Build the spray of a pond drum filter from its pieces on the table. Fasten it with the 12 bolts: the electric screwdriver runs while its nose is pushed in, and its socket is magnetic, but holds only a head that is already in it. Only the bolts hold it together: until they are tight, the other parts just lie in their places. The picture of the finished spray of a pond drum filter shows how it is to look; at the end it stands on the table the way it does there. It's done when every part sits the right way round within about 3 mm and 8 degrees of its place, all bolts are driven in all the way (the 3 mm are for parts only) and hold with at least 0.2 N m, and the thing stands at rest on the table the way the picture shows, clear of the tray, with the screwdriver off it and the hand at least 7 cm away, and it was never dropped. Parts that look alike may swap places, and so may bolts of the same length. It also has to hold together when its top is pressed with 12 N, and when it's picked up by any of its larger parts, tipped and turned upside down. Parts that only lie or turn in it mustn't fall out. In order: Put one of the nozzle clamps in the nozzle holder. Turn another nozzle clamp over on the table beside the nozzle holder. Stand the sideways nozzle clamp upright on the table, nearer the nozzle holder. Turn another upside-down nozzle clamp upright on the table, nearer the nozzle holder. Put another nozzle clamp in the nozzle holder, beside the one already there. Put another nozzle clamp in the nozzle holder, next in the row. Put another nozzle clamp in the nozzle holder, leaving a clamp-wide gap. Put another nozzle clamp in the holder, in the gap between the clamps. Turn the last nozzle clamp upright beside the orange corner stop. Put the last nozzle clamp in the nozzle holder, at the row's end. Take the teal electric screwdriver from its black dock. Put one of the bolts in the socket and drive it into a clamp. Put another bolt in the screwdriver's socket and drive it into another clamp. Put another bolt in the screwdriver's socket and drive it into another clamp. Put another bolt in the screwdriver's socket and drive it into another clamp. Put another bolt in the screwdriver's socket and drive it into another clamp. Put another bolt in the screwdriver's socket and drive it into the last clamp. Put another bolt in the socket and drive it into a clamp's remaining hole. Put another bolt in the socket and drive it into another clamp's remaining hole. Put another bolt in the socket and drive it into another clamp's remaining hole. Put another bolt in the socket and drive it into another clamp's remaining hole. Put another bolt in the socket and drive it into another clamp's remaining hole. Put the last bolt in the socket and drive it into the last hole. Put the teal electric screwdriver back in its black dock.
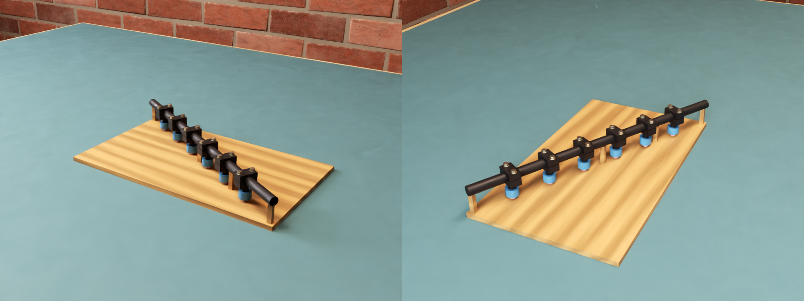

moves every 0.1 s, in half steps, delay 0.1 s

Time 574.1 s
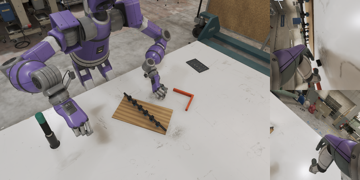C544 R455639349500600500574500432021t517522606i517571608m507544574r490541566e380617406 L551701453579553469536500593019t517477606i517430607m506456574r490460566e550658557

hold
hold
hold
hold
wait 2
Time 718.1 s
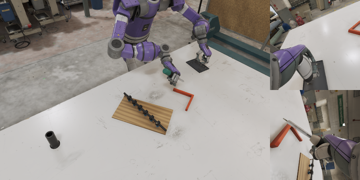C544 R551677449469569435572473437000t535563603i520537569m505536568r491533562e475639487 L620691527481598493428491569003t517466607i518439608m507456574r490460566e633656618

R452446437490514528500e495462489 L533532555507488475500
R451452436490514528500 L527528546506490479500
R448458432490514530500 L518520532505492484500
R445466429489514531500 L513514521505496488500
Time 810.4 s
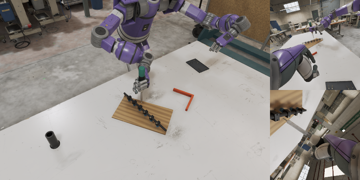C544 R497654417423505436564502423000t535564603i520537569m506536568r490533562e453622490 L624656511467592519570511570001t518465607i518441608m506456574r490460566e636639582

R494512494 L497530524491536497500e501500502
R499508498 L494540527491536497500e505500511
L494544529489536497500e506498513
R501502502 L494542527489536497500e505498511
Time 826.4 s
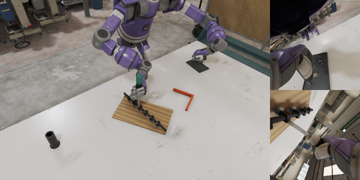C544 R495663415423504437563502423000t535564603i520537568m506536568r491533562e455625489 L619699539498600502583503444001t518465607i518441608m506456574r490460566e638644593

R498508501
hold
hold
hold
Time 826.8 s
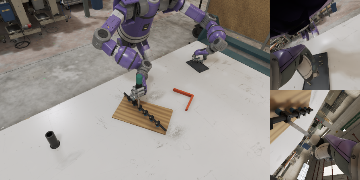C544 R495663415423504437563502423000t535564603i520537569m506536568r491533562e455625489 L619699539498600502583503444001t518465607i518441608m506456574r490460566e638644593

hold
hold
hold
hold
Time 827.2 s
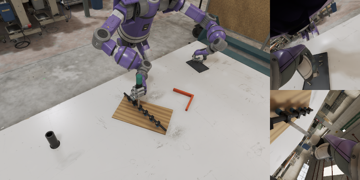C544 R495663415423504436564502423000t535564603i520537569m506536568r490534562e455625489 L619699539498600502583503444001t518465607i518441608m506456574r490460566e638644593

R498508501
hold
hold
hold
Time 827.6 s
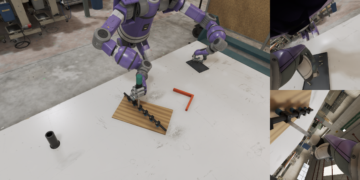C544 R495663415423504437563502423000t535564603i520537569m506536568r490534562e455626489 L619699539498600502583503444001t518465607i518441608m506456574r490460566e638644593

hold
hold
hold
Rm499507490
hold
hold
Rm500507490
hold
hold
Rr500510492
hold
Rm501507490
hold
hold
hold
hold
hold
Rr499510492
hold
hold
hold
hold
hold
Rm500507491
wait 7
Rm499507490
hold
Rr498510492
Ri501508487
hold
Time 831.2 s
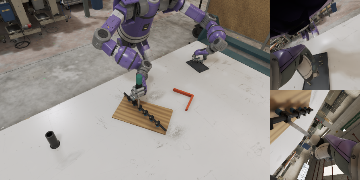C544 R495663415423504437563502423000t535564603i520537569m505536568r490534562e455626489 L619699539498600502583503444001t518465607i518441608m506456574r490460566e638644593

Rm500507490
hold
Rm501507491r500510492
hold
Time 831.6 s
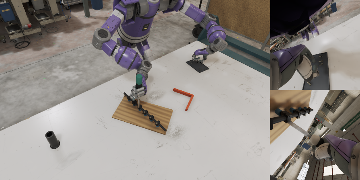C544 R495663415423504437563501423000t535564603i520537568m505536568r490534562e455626489 L619699539498600502583503444001t518465607i518441608m506456574r490460566e638644593

hold
R494506502498500501500 L502504501499502498500
R491506505496500495500i501509488 L504508505499506498500
R484508509493500485500 L505514509500508500500
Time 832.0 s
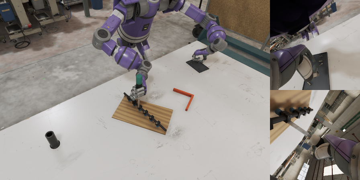C544 R494663415423504437563501423000t535564603i520537568m506536568r491534562e455626489 L619699540498600501582502443001t518465607i518441608m506456574r490460566e638644593

R476510511489500478500 L505518511500508500500
R472512513488500474500 L505522511500508500500
R472514513488500474500 L504520507
R472518513487500472500 L503516503
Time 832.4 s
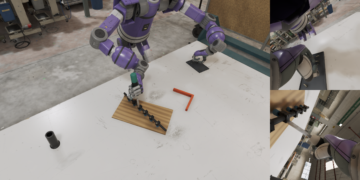C544 R490664417424512436562487423000t535564603i520537568m506536568r491534562e450626492 L620703542498600501579502439001t518465607i518441608m506456574r490460566e638645594

R473520515487500472500 L500508500
R476518511489500476500
R484514509490500482500 L499502498
R489504505495500489500
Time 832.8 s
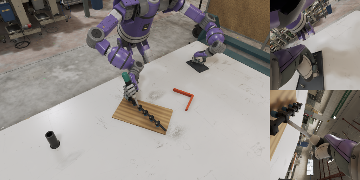C544 R485668420427521435558468425000t535564603i520537568m506536568r491534562e445627495 L620705542498600501579502438001t518465607i518441608m506456574r490460566e637646594

R492494502i502509488
R490482503
R489472505
R489474504
